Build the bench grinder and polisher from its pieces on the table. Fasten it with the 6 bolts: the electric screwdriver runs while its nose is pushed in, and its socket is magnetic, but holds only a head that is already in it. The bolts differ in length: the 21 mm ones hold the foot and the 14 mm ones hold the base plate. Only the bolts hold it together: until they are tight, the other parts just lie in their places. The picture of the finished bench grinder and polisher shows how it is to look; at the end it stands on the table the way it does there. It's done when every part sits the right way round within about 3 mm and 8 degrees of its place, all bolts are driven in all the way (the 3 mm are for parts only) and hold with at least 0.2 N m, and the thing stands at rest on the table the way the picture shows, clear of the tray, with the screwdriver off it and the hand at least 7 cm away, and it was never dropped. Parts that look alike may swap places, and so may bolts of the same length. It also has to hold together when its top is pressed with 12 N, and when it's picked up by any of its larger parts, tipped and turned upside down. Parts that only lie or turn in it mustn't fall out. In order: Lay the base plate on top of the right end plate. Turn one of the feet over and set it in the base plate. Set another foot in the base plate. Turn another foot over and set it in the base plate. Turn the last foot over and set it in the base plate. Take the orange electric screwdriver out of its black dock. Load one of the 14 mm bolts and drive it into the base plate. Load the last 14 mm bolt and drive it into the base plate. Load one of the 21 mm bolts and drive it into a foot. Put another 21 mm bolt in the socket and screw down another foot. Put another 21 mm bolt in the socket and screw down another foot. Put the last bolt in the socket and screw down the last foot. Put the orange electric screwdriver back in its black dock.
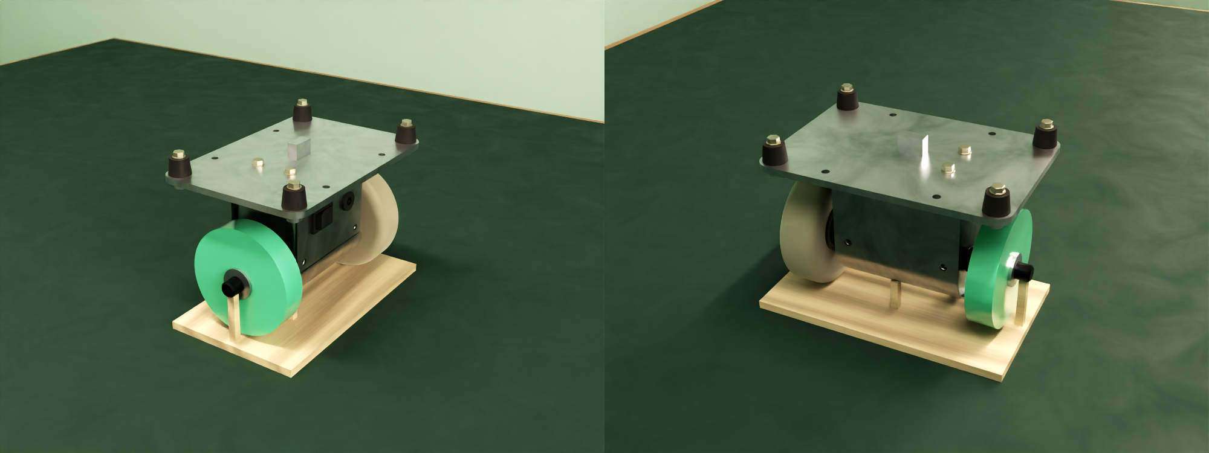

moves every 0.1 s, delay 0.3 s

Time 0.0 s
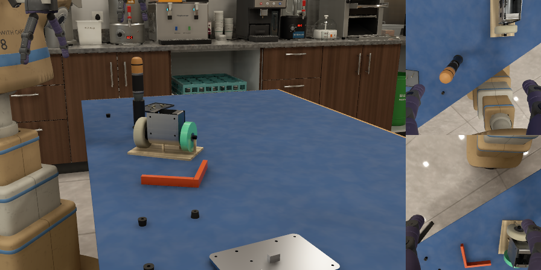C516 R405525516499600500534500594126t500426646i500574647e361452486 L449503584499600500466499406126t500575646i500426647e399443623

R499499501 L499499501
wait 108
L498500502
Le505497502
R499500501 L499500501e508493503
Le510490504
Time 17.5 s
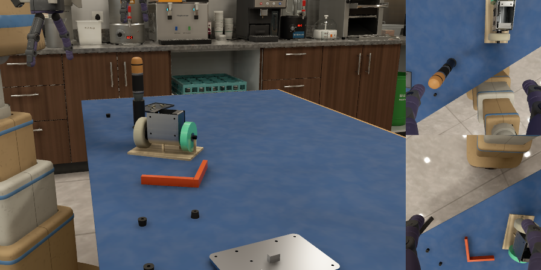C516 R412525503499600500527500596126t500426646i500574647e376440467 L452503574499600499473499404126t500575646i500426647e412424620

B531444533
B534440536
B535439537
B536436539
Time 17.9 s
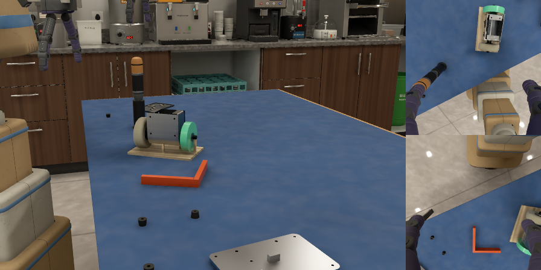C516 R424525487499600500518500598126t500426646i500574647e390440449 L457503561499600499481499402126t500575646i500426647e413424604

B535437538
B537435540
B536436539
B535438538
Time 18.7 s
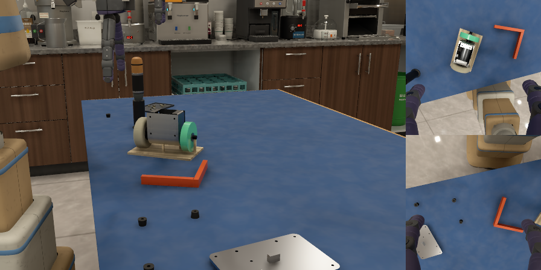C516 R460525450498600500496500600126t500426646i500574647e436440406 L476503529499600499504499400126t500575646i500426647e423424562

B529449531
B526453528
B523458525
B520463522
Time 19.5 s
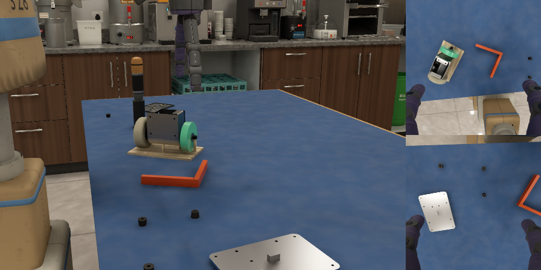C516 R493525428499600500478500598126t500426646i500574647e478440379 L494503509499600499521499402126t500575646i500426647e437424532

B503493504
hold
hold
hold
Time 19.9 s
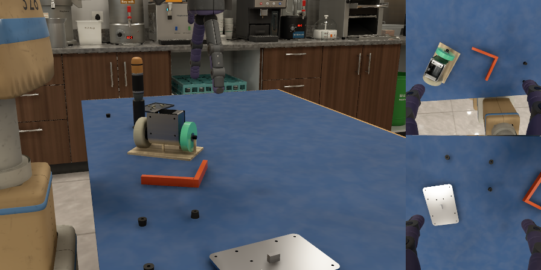C516 R499525425498600500475500597126t500426646i500574647e487440375 L498503506499600499524499403126t500575646i500426647e441424526

hold
hold
hold
hold
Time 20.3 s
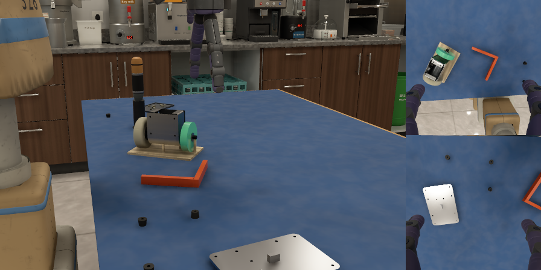C516 R499525425499600500475500597126t500426646i500574647e488440375 L497503506499600499524499403126t500575646i500426647e441424525

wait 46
R499500499t500502501i500497501
R501503497t500506502i500491503
R505510493500499500500t500512504i500481505e500501499
R512523486500497500500t500520504i500469505
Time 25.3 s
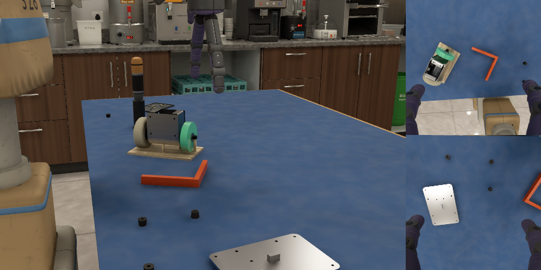C516 R499525425499600500475500597126t500426646i500574647e488440375 L498503506499600499524499403126t500575646i500426647e441424525

R519534480500496500500t500518503i500472503
R523540477500495500500t500518501i500472500e510523490
R524541475500495499500t500509499i500488498
R523540475500495499500t500512497i500485495
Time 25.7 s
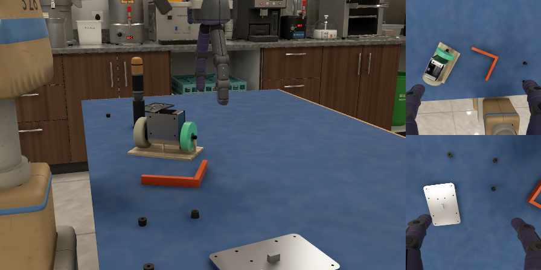C516 R502530422498600499473500596101t500438650i500556652e488441373 L498503506499600499524499403126t500575646i500426647e441424525

R523543474500495499500t500511496i500486492
R524542475500496499500t500521493i500480490e507535492
R524541476500496499500i500489493
R522537477500496498500t500514495i500490495e504534496
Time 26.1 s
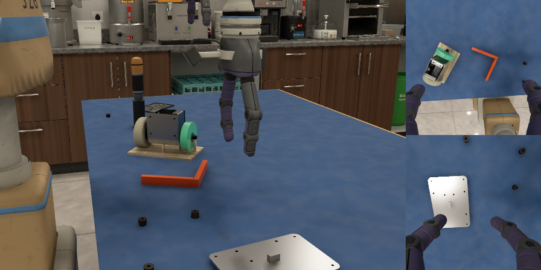C516 R511546413498600499467500595060t500455651i500532651e492452369 L498503506499600499524499403126t500575646i500426647e441424525

R518530481501496498500t500508494i500492487
R510517489t500515482i500486476
R503506496500499499500t500515478i500489480
R500500499t500509484i500496491
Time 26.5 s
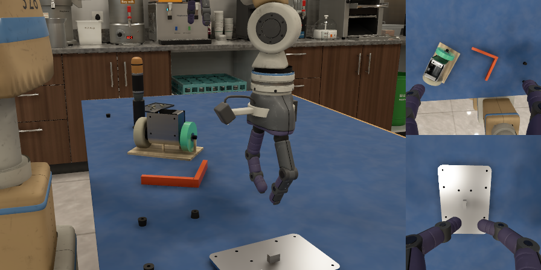C516 R523566401498600499460500592018t500478643i500512641e494466367 L498503506499600499524499403126t500575646i500426647e441424525

Rt500504492i500500501
Rt500504496i500500503
Rt500498504i500511511
Rt500495504i500513508
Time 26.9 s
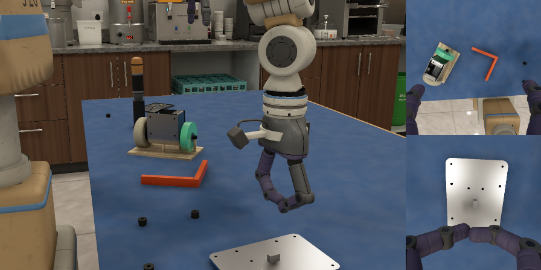C516 R526571398499600500458500591000t500489627i500502620e495470366 L498503506499600499524499403126t500575646i500426647e441424526

R498498501t500494504i500511506
hold
hold
hold
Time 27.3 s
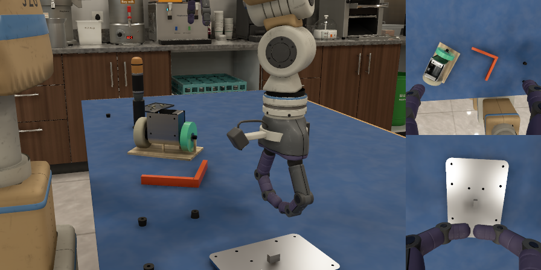C516 R526571398499600500458500591002t500488627i500507627e495470366 L498503506499600499524499403126t500575646i500426647e441424526

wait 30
R498500501
R497505501
R496515501
R495523501
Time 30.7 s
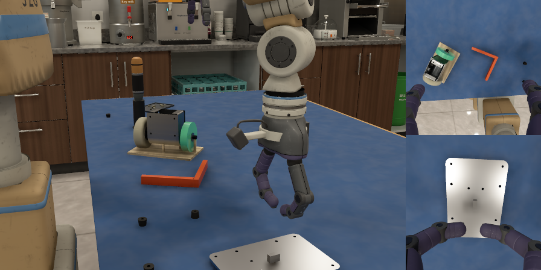C516 R526571398499600500458500591016t500483630i500515630e495470366 L498503506499600499524499403126t500575646i500426647e441424526

R496526501500501500500
R496525500
R497521500
R499516501
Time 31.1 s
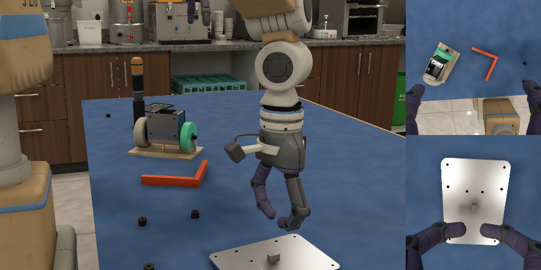C516 R525576398499600500458500591016t500483630i500515630e495474367 L498503506499600499524499403126t500575646i500426647e441424526

R499513500
R498510499
R498505499
R498502500
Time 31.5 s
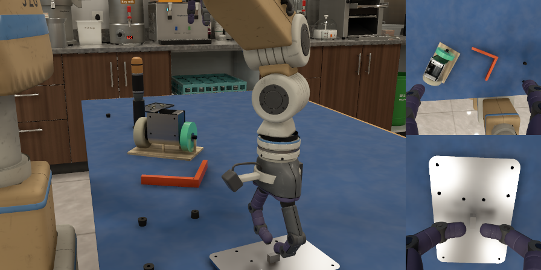C516 R524587398498600500459499591016t500483630i500515630e495481370 L498503506499600499524499403126t500575646i500426647e441424526

hold
hold
hold
hold
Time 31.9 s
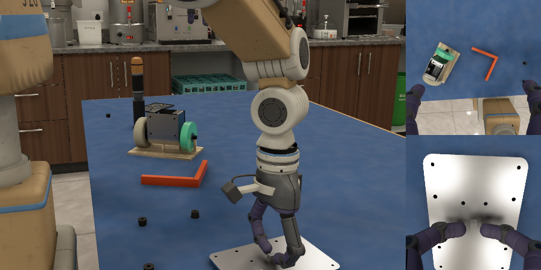C516 R524591398498600500459499591016t500483630i500515630e494484370 L498503506499600499524499403126t500575646i500426647e441424526

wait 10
R499498501
R500499501
hold
hold
R499499500
R499500500
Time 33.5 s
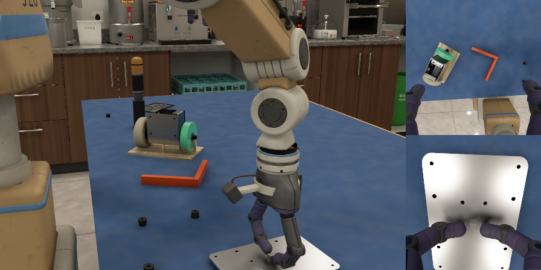C516 R524591398498600500459499591016t500483630i500515630e494484371 L498503506499600499524499403126t500575646i500426647e441424526

Rt500506500i500496500
hold
Rt500505500i500496500
Rt500503500i500495500
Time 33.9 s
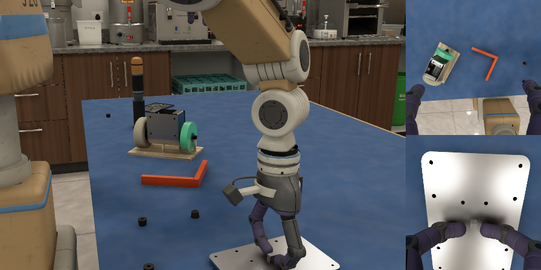C516 R525591398498600500459499591015t500484630i500515630e494484371 L498503506499600499524499403126t500575646i500426647e441424526

Rt500498500
Rt500499499i500499499
R499499501t500502498i500497498
Rt500505497i500493496
R499499500t500505497i500492495
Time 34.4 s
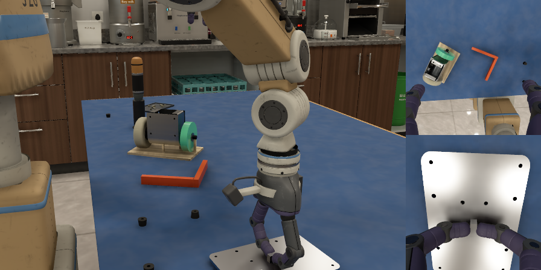C516 R525591398498600500459499591006t500488630i500510631e494484371 L498503506499600499524499403126t500575646i500426647e441424526

R499499500t500505498i500492496
R499500500
hold
hold
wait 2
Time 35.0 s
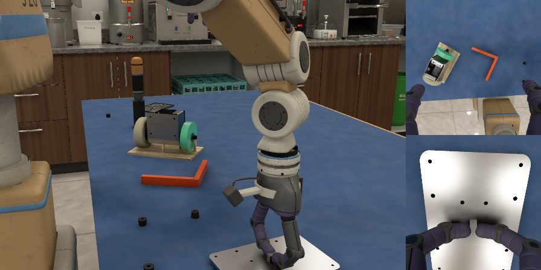C516 R525592398498600500459500591003t500490629i500509629e494485371 L498503506499600499524499403126t500575646i500426647e441424526

hold
hold
R498499500
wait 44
R499496500
R498491500
R498479500t500505497i500492496
R499469501t500506497
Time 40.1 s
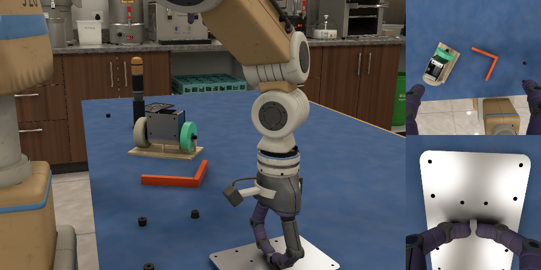C516 R525592398498600500459500591003t500490629i500509630e494485371 L498503506499600499524499403126t500575646i500426647e441424526

R499472501
R498482501
R498492500i500491495
hold
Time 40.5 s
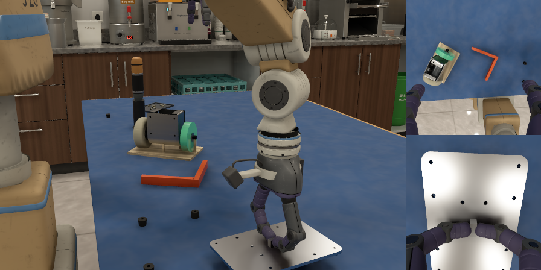C516 R525583398499600500459500591003t500490630i500509630e495480368 L498503506499600499524499403126t500575646i500426647e441424526

hold
hold
hold
hold
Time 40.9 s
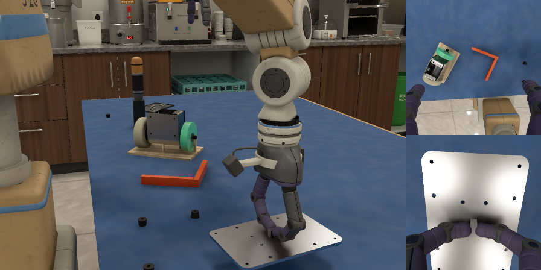C516 R525581398498600500459500591003t500490630i500510630e495477367 L498503506499600499524499403126t500575646i500426647e441424526

B500504500
R499497500 B500514501
B500525501
B500536502
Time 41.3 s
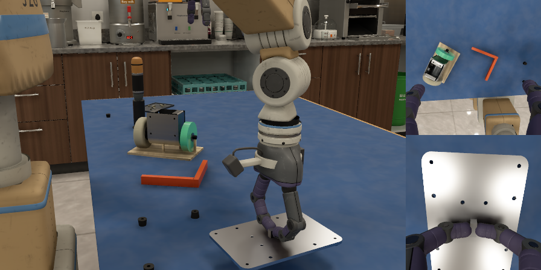C516 R524581398498600500459499591003t500490630i500510630e495477367 L498503506499600499524499403126t500575646i500426647e441424526

B499546502
B499554502
B499561503
B499565504
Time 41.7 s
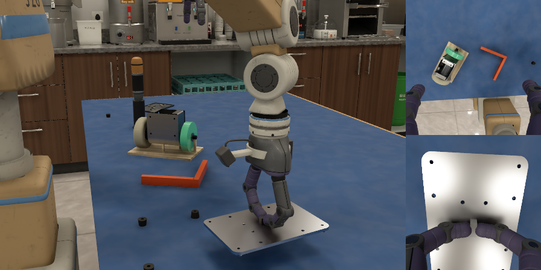C516 R522581411498600500459500591003t500490630i500510630e493477378 L494503518499600499525499403126t500575646i500426647e438423536

B500566504
B500568503
B499564503
B499562503
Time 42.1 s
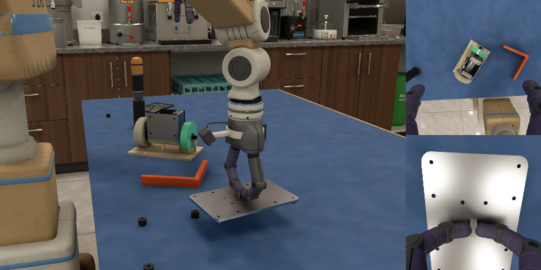C516 R515581437498600500458499591003t500490630i500510630e486477402 L487503544499600499526499403126t500575646i500426647e431423560

B499555503
B500547502
B500537502
B500524501
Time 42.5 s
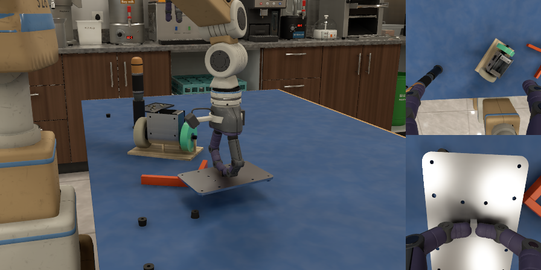C516 R508581464498600500457500590003t500490630i500510630e480477429 L479503571499600499526499404126t500575646i500426647e423423586

B499513501
hold
hold
hold
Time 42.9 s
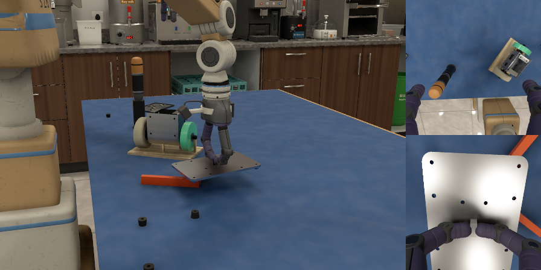C516 R504581478498600499457500590003t500490630i500510630e476477445 L475503585499600499527499404126t500575646i500426647e418424602

hold
hold
hold
hold
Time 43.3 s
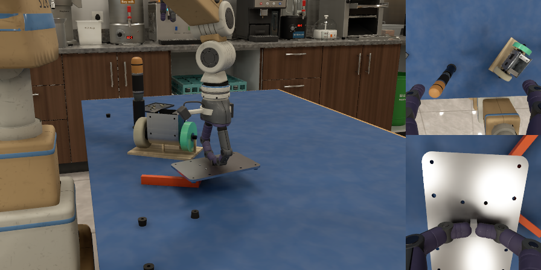C516 R504581478498600500457499590003t500490630i500510630e475477446 L475503584499600499527499404126t500575646i500426647e417424603

hold
hold
hold
hold
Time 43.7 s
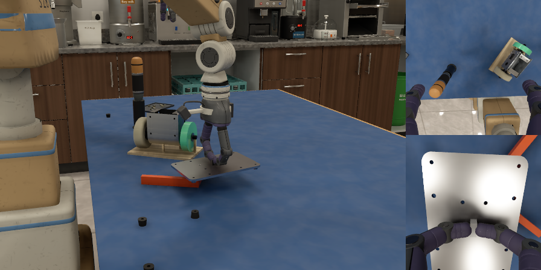C516 R504581478498600500457500590003t500490630i500510630e475477446 L474503584499600499527499404126t500575646i500426647e418424603

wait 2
R498496501500498500500 L498500500500498500500
R497494502500496500500 L497503500500496500500
R495488505500488500500 L495510498500489500500
R492479509500478500500 L492519497500478500500
R491471513500470500500 L491525495500470499500
R491467514500466500500 L492530492500466499500
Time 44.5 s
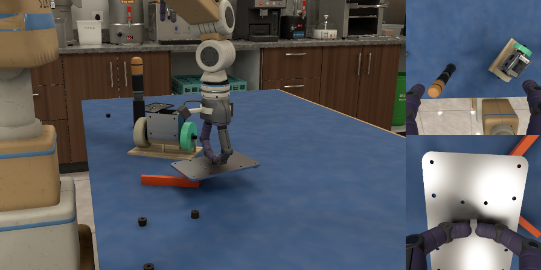C516 R504580478498600500454499589003t500490630i500510630e475476446 L474504584499600499530499404126t500575646i500426647e418424603

R490470516500464500500 L492532491500464500500
R488476520500464500500 L491532491500464500500
R485482524500464500500e501490517 L490532492500464499500
R482487527500464500500 L490531492499464499500
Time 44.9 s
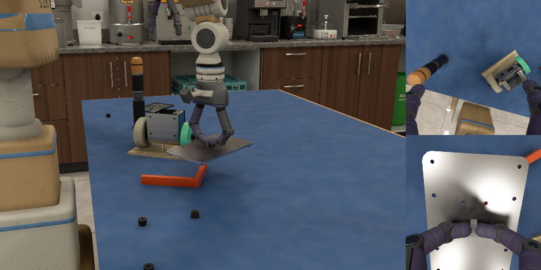C516 R501570482499600500423499564003t500490630i500510630e475468446 L472514582500600499564499423126t500575646i500426647e422430608

R481489529500464500500 L490531491499464499500
R481489529499465500500 L490533491500465500500
R482486531500465500500 L492530491500467500500
R482487531500465500500 L493526492500469500500
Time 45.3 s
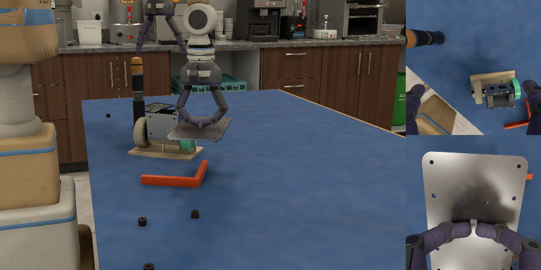C516 R497563490499600499402500522003t500490630i500510630e475462452 L469526580501600499592499461126t500575646i500426647e427439612

R481487530500465500500 L495518494500477499500
R480488530500465501500e492489529 L496509497500487499500
R480488530501464500500 L497502499
R480488529500464500500 L498499500500499500500
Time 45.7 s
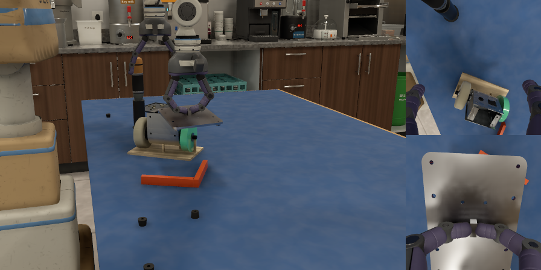C516 R489558504500600499407500463003t500490630i500509630e475457462 L465541576501600499599499516126t500575646i500426647e431451612

R482486527500467500500
R485486523500470500500
R489488516501478500500
R494492507500489500500
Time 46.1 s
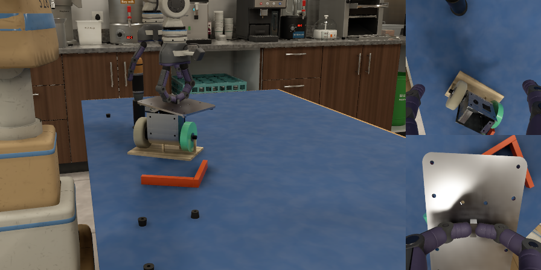C516 R482554518501600499439499421003t500490630i500509630e471452474 L464544575502600500596498527126t500575646i500426647e432454612

R497495502500495500500
hold
hold
hold
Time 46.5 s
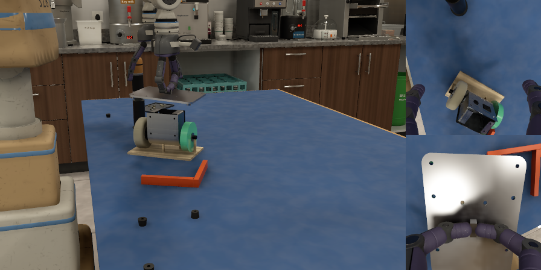C516 R477550525501600499467499405003t500490630i500509630e468449480 L464544575502600500596499527126t500575646i500426647e432454612

hold
hold
hold
hold
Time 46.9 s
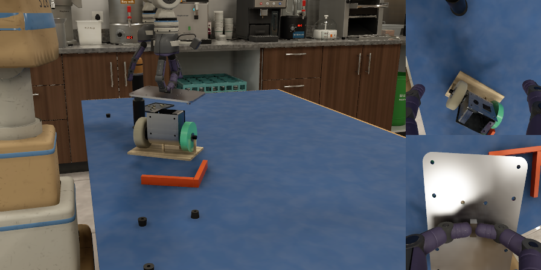C516 R477550525501600499469499405003t500490630i500509630e468449480 L464544575501600500596499527126t500575646i500426647e432454612

hold
hold
hold
hold
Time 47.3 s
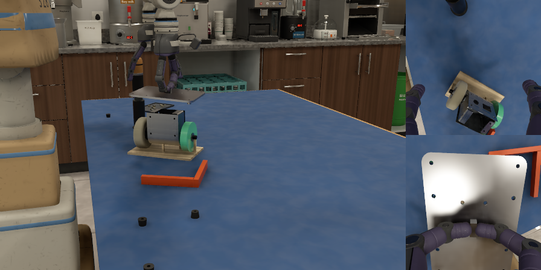C516 R477550525501600499469499405003t500490630i500509630e468449480 L464544575502600500596499527126t500575646i500426647e432454612

hold
hold
hold
hold
